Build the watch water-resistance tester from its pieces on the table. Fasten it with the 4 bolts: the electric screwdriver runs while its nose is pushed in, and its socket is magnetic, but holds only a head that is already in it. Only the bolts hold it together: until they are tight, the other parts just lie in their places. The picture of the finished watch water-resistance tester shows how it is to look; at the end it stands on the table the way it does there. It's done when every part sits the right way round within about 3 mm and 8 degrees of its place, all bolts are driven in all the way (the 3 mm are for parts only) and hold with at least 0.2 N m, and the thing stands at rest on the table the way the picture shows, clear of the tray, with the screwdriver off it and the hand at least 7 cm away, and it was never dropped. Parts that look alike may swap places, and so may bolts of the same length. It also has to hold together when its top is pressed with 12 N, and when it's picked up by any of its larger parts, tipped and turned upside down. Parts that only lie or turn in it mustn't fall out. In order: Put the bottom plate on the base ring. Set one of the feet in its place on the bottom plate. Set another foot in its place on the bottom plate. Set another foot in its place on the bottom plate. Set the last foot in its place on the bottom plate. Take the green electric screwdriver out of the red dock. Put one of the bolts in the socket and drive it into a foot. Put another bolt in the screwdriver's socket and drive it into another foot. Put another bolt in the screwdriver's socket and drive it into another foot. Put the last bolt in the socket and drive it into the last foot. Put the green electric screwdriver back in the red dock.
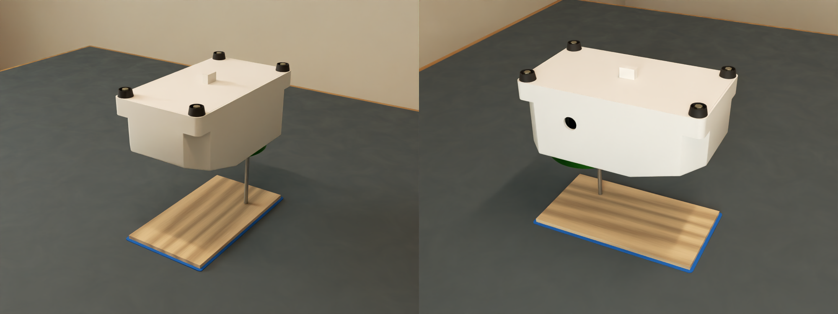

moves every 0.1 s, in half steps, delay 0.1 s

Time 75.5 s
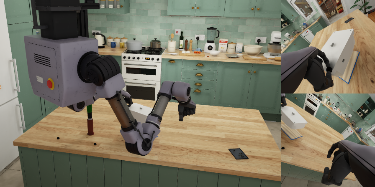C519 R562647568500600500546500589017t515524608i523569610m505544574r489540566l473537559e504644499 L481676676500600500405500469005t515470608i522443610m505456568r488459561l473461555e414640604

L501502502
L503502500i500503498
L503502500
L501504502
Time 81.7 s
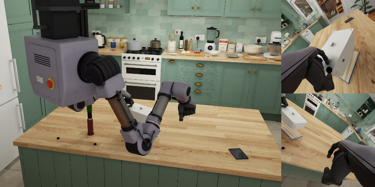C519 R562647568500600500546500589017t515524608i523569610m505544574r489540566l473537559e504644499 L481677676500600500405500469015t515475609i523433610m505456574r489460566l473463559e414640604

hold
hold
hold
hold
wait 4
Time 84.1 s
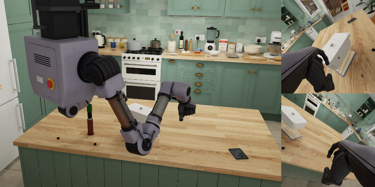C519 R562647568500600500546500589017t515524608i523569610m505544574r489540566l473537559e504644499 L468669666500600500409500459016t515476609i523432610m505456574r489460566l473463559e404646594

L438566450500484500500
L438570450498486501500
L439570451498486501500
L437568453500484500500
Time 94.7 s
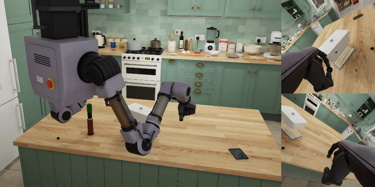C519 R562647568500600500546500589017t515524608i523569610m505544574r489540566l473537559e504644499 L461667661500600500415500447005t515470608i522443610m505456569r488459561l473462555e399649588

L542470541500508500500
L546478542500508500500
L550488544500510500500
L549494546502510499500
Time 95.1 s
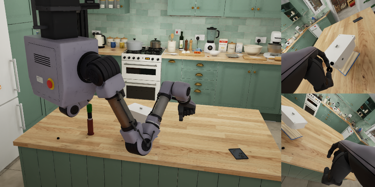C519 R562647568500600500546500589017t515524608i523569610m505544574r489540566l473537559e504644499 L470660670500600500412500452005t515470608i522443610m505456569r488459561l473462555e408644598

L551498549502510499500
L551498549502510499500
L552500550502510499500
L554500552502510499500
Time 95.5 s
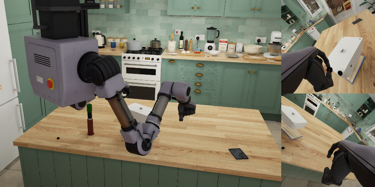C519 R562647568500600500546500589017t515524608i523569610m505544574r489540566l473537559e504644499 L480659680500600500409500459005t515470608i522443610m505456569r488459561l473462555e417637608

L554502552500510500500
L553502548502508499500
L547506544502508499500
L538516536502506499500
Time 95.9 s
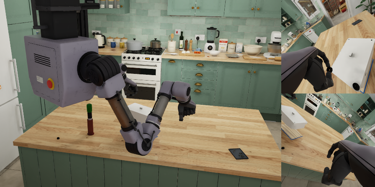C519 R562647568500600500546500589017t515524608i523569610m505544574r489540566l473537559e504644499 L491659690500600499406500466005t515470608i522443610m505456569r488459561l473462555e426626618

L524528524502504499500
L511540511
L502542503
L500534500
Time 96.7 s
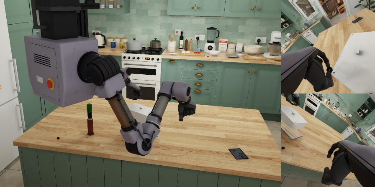C519 R562647568500600500546500589017t515524608i523569610m505544574r489540566l473537559e504644499 L497669696501600500405501469005t515470608i522443610m505456569r488459561l473462555e430619623

hold
hold
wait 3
Li500503499
hold
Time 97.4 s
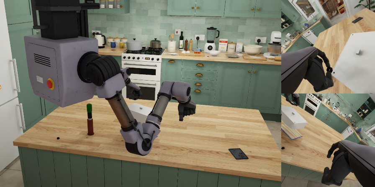C519 R562647568500600500546500589017t515524608i523569610m505544574r489540566l473537559e504644499 L497669696501600500405501469005t515470608i522443610m505456569r488459561l473462555e430619623

hold
hold
hold
L500504500
L502508499
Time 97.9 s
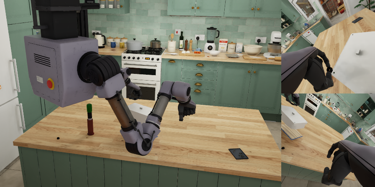C519 R562647568500600500546500589017t515524608i523569610m505544574r489540566l473537559e504644499 L497669696501600500405501469005t515470609i522443610m505456569r488459561l473462555e430619623

L502512499
L500512497
L499512498
L500510500
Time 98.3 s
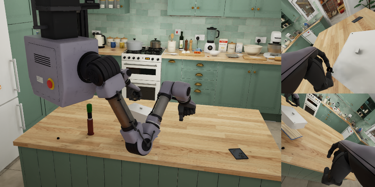C519 R562647568500600500546500589017t515524608i523569610m505544574r489540566l473537559e504644499 L497671696501600500405501469005t515470609i522443610m505456569r488459561l473462555e431619622

L498510501
L498510501
L498514501
L500512500
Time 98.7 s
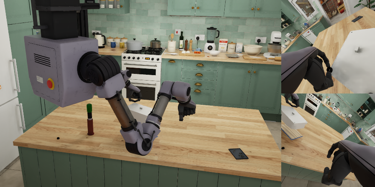C519 R562647568500600500546500589017t515524608i523569610m505544574r489540566l473537559e504644499 L497673696501600500405501469005t515470609i522443610m505456569r488459561l473462555e430619623

L500508500
L500506500
L501504502
L501502502
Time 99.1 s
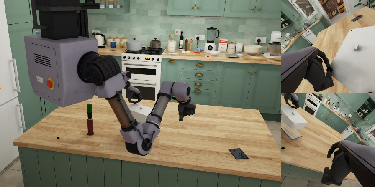C519 R562647568500600500546500589017t515524608i523569610m505544574r489540566l473537559e504644499 L497676696501600500405501469005t515470609i522443610m505456569r488459561l473462555e431619623

L501502502
L503504500
L503504500
hold
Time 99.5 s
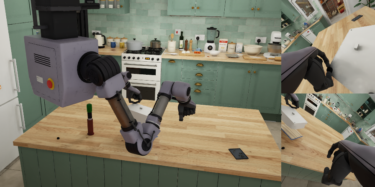C519 R562647568500600500546500589017t515524608i523569610m505544574r489540566l473537559e504644499 L497676696501600500405501469005t515470609i522443610m505456569r488459561l473462555e431618623

L500502500
L501504502
L500500500
hold
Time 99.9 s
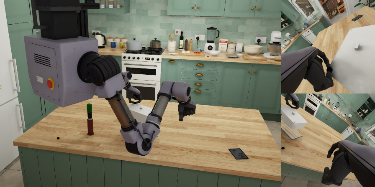C519 R562647568500600500546500589017t515524608i523569610m505544574r489540566l473537559e504644499 L498677696501600500405501469005t515470608i522443610m505456569r488459561l473462555e431618623

hold
hold
hold
hold
hold
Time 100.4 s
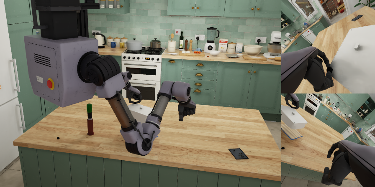C519 R562647568500600500546500589017t515524608i523569610m505544574r489540566l473537559e504644499 L497676696501600500405501469005t515470609i522443610m505456569r488459561l473462555e431618623

Lt500498499i500501499
Lt500501500i500499500
hold
Li500499500
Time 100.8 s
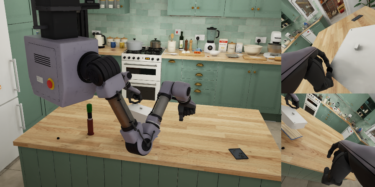C519 R562647568500600500546500589017t515524608i523569610m505544574r489540566l473537559e504644499 L497676696501600500405501469006t515471609i522442610m505456569r488459561l473462555e431618623

Lt500501500i500499500
Lt500502500i500498500
Lt500505500i500494500m500500501r500500501
Lt500506501i501491500m500500503r500501503l500500502
Lt500503500m500500504r500501504l500501503
Lm500500504l500501504
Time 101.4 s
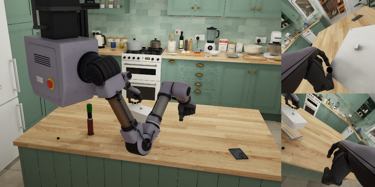C519 R562647568500600500546500589017t515524608i523569610m505544574r489540566l473537559e504644499 L497676696501600500405501469014t515475609i522436610m505456570r489459562l473462555e431618623

Lt500498500r500500502
Lt500499500
Lm500500501r500500501
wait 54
L500490500
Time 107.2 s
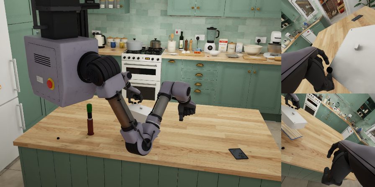C519 R562647568500600500546500589017t515524608i523569610m505544574r489540566l473537559e504644499 L497676696501600500405501469016t515475609i523432610m505456574r489460566l473463559e431618623

L499472498
L489460499501502502500t500501500
L470462498500504500500
L443480499500506500500
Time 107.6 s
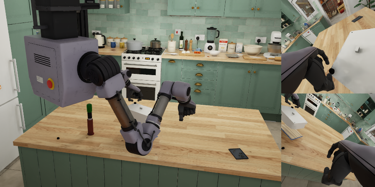C519 R562647568500600500546500589017t515524608i523569610m505544574r489540566l473537559e504644499 L497671696501600500405501469016t515475609i523432610m505456574r489460566l473463559e430619622

L415506496500508500500
L403526493498508501500
L397534492498510501500
L397534495498510501500
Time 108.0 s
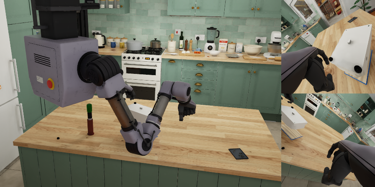C519 R562647568500600500546500589017t515524608i523569610m505544574r489540566l473537559e504644499 L481671695501600501403501474017t515476609i523432610m505456574r489460566l473463559e417628621

L394534497500510500500
L395534496499510498500
L399532495497510500500
L401530494498508501500
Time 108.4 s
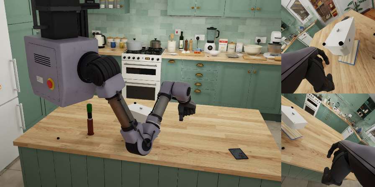C519 R562647568500600500546500589017t515524608i523569610m505544574r489540566l473537559e504644499 L459678694501600501402501481017t515476609i523432610m505456574r489460566l473463559e397635621

L399528495500508500500
L397530495500510500500
L394530497500510500500
L394532497497510500500
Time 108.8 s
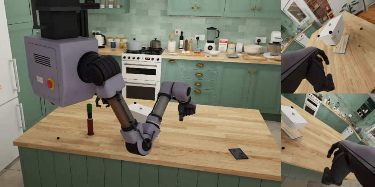C519 R562647568500600500546500589017t515524608i523569610m505544574r489540566l473537559e504644499 L438684693500600501401500488017t515476609i523432610m505456574r489460566l473463559e377635620

L395532496497510500500
L395532493500508500500
L393532490500508500500
L398532484500510500500
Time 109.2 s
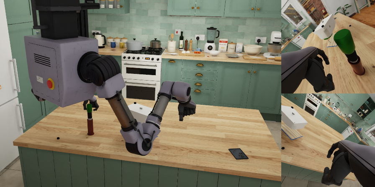C519 R562647568500600500546500589017t515524608i523569610m505544574r489540566l473537559e504644499 L416691692500600500400500495017t515476609i523432610m505456574r489460566l473463559e359629621

L406528475500510500500
L417526456500508500500
L425526437500508500500
L431526425498508501500
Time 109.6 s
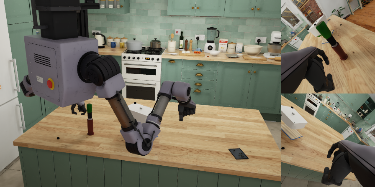C519 R562647568500600500546500589017t515524608i523569610m505544574r489540566l473537559e504644499 L396697686500600501400500501017t515476609i523432610m505456574r489460566l473463559e344622618

L434524422498508501500
L432524424499508498500
L431528422499508498500
L435530427500508500500
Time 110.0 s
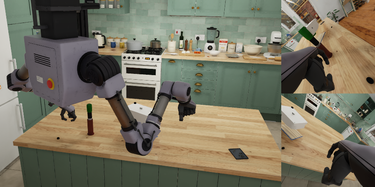C519 R562647568500600500546500589017t515524608i523569610m505544574r489540566l473537559e504644499 L381702670500600501400500507017t515476609i523432610m505456574r489460566l473463559e328611613

L445530437500508500500
L460534453
L476542473
L492544486497502500500
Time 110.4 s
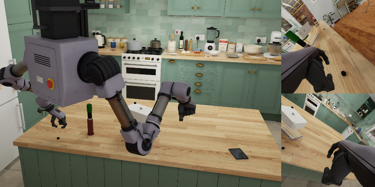C519 R562647568500600500546500589017t515524608i523569610m505544574r489540566l473537559e504644499 L369709657500600501401500512017t515476609i523432610m505456574r489460566l473463559e321605609

L500542497
L500530500
L500516500
hold
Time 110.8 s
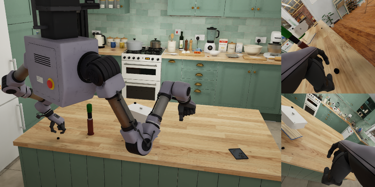C519 R562647568500600500546500589017t515524608i523569610m505544574r489540566l473537559e504644499 L368718655501600500401501513017t515476609i523432610m505456574r489460566l473463559e326615605

hold
hold
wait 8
L500504497
L502510496
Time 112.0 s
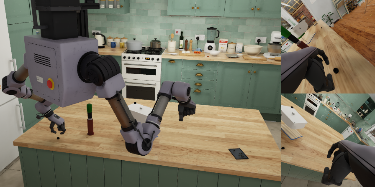C519 R562647568500600500546500589017t515524608i523569610m505544574r489540566l473537559e504644499 L368718655500600500401500513017t515476609i523432610m505456574r489460566l473463559e326615605

L501512494
L499512496
L499512496
L502510496
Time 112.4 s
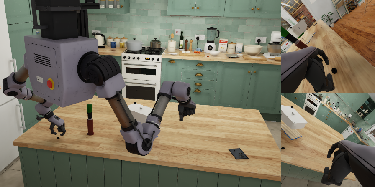C519 R562647568500600500546500589017t515524608i523569610m505544574r489540566l473537559e504644499 L368720654500600500401500513017t515476609i523432610m505456574r489460566l473463559e328618603

L501510494
L501510494
L501510494
L500510497
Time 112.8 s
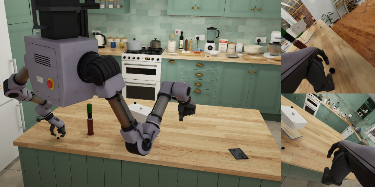C519 R562647568500600500546500589017t515524608i523569610m505544574r489540566l473537559e504644499 L369722653500600500401500513017t515476609i523432610m505456574r489460566l473463559e329620602

L502512499
L502512499
L500510500
L497510500
